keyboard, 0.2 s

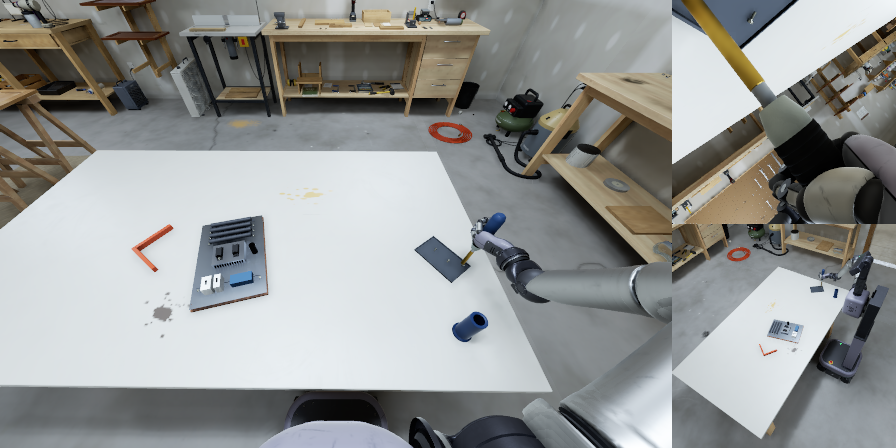R 426 497 413, 50 7 86, -86 16 48, 0, tips 14 55 98, 18 60 105, 4 32 102, -10 44 101. Base. Head 0 50. Camera 1409, 0 76 65, 100 0 0

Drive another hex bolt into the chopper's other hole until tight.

> d2 s3 e4
